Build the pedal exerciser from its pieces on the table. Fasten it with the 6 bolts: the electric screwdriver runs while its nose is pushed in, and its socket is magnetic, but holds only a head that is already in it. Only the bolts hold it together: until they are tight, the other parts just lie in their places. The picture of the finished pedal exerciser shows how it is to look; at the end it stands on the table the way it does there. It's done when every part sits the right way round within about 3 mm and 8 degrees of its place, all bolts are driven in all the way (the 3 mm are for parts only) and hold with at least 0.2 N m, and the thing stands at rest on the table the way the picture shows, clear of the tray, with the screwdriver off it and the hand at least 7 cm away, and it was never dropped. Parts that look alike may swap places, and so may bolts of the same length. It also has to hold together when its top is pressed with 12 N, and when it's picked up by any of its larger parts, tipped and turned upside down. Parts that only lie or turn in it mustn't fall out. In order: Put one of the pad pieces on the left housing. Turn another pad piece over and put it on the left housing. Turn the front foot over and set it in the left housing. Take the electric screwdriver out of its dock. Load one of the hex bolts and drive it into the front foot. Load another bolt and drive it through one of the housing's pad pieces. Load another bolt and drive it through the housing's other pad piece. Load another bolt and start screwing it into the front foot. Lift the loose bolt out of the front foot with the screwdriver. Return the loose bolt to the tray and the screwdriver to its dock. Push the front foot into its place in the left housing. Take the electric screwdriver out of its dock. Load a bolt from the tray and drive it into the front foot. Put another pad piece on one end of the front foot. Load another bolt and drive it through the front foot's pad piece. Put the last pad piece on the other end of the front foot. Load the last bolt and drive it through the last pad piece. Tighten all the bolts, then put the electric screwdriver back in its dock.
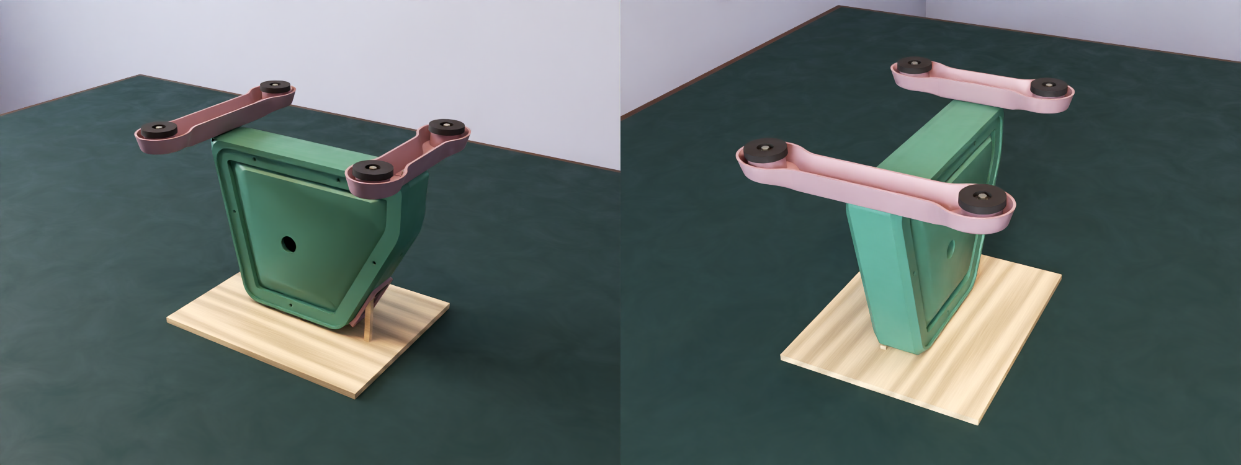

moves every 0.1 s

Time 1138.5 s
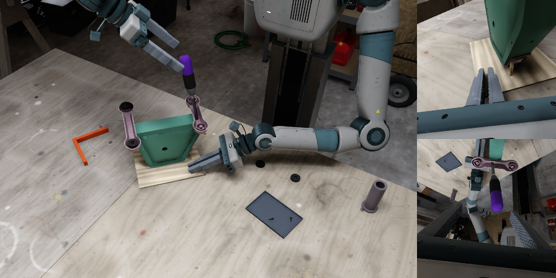C544 R482638476569571512483500599109e426613548 L486738463412546489488501599008e630707475

hold
hold
hold
hold
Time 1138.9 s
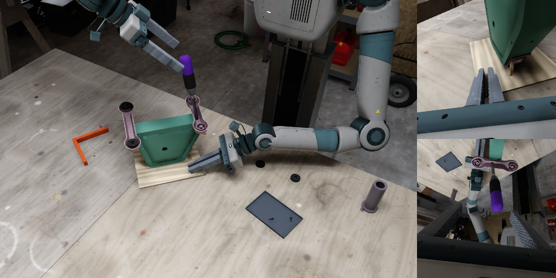C544 R482638476569571512483500599109e426613548 L486738462412546489488501599008e630707475

hold
hold
hold
hold
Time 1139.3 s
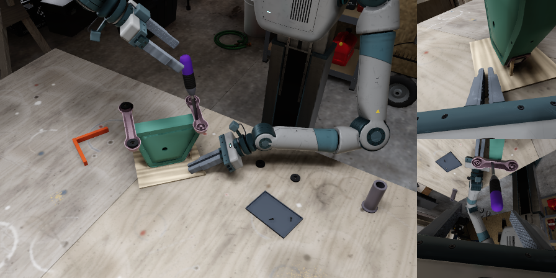C544 R482638476569571512483500599109e426613548 L486738462412546489488501599008e630707475

hold
hold
hold
hold
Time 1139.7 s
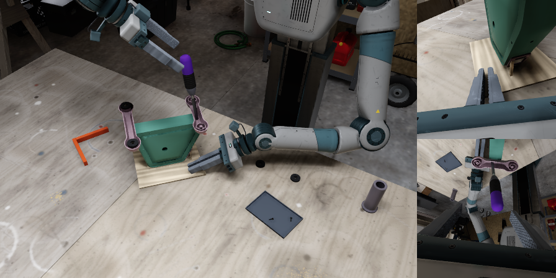C544 R482638476569571512483500599109e426613548 L486738462412546489488501599008e630707475

hold
hold
hold
hold
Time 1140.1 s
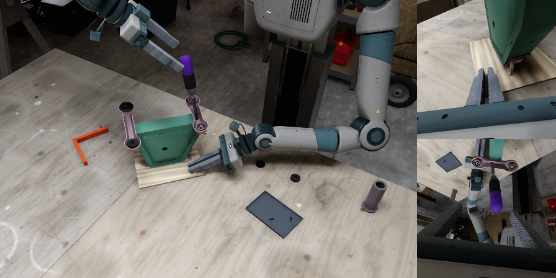C544 R482638476569571512483500599109e426613548 L486738462412546489488501599008e630707475

hold
hold
hold
hold
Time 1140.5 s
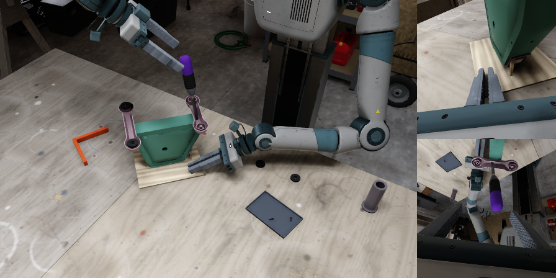C544 R482638476569571512483500599109e426613548 L486738462412546489488501599008e630707475

hold
hold
hold
hold
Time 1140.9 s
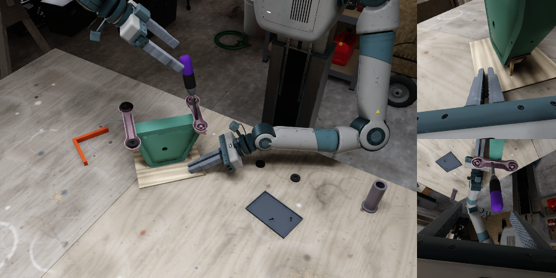C544 R482638476569571512483500599109e426613548 L486738462412546489488501599008e630707475

hold
hold
hold
hold
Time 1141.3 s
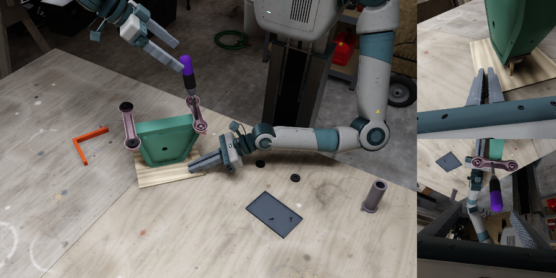C544 R482638476569571512483500599109e426613548 L486738462412546489488501599008e630707475

hold
hold
hold
hold
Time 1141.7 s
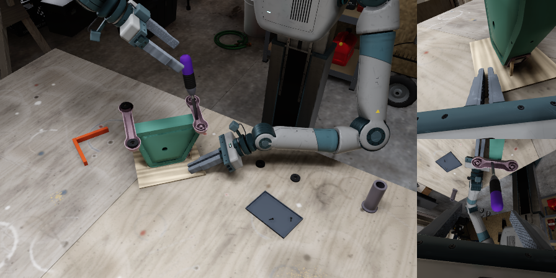C544 R482638476569571512483500599109e426613548 L486738462412546489488501599008e630707475

hold
hold
R499501499500500500480
R500503501499500499500
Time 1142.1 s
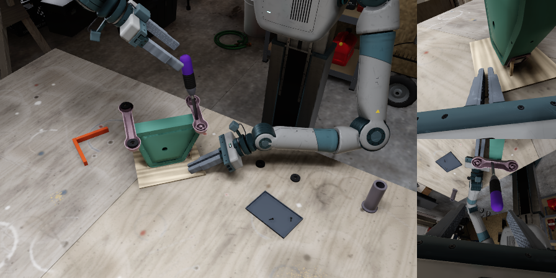C544 R482638476569571512483500599089e426613548 L486738462412546489488501599008e630707475

R501506503499499498500
R502512506498498496500
R503519508497497493500
R504524511495496492500
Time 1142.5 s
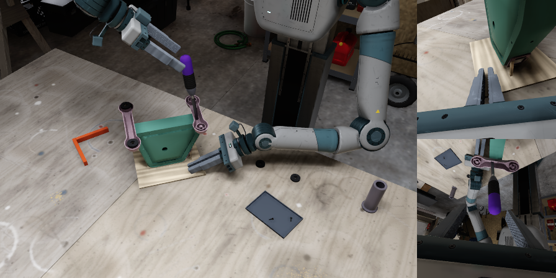C544 R483642478572568512481503598089e425616550 L486738462412546489488501599008e630707475

R506526513495496491500
R509525514495496491500
R511525513496496492500
R514524509497497494500
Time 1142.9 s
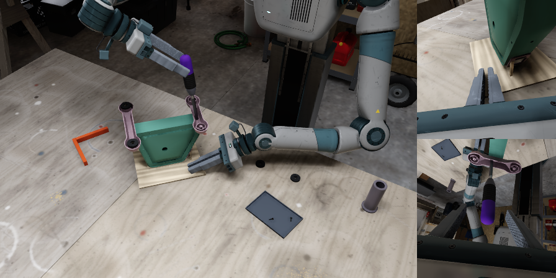C544 R485650482578562512478510597089e423625556 L486738462412546489488501599008e630707475

R518522505
R520519503
R520517502
R516513501
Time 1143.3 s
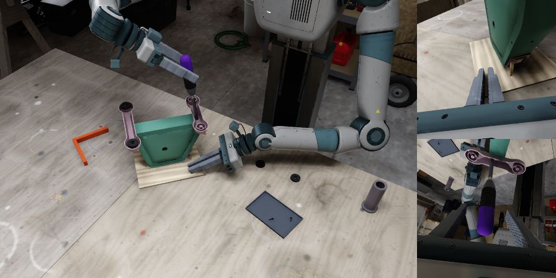C544 R492656484579561512477512597089e423630557 L486738462412546489488501599008e630707475

R512510501
hold
R503503500
hold
